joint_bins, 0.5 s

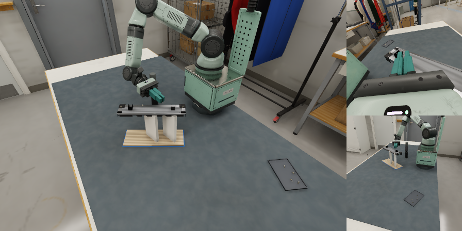R joints 41 57 28 114 46 68 26, 363 54 984, -17 97 -19, 98 17 -2, 6. Camera 703 676 1482, -42 -64 -65, -84 55 0

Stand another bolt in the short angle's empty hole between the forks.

128 131 127 127 127 127 126 0
